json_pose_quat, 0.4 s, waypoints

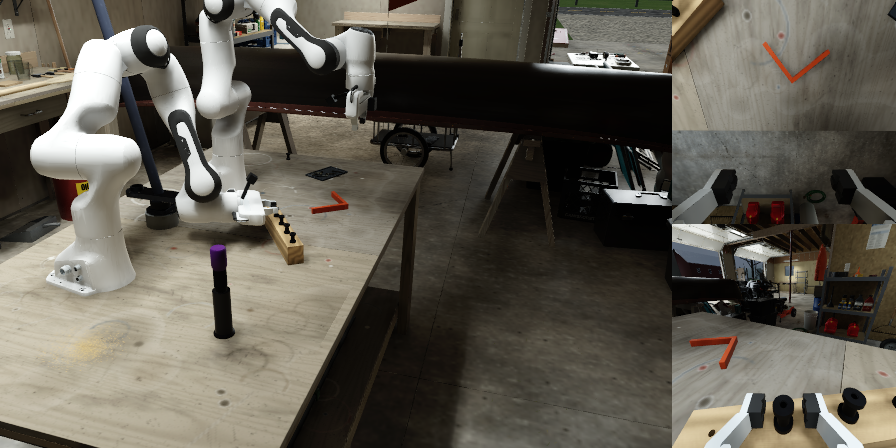R 365 46 848, 87 48 -5, 48 -87 0, 31. L 564 288 1070, 0 0 -100, 0 100 0, 80. Camera 1007 -1458 1511, -26 88 -40, 96 29 2
{"right": {"position": [0.365, 0.046, 0.848], "rotation": [0.172, -0.702, -0.181, -0.666], "gripper": 0.031}, "left": {"position": [0.564, 0.288, 1.070], "rotation": [0.001, 0.000, 1.000, -0.002], "gripper": 0.080}}

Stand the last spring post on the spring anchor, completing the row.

{"right": {"position": [0.377, -0.035, 0.946], "rotation": [0.084, -0.787, -0.228, -0.566]}, "left": {"position": [0.493, 0.395, 1.037], "rotation": [0.002, -0.001, 1.000, -0.002], "gripper": 0.031}}
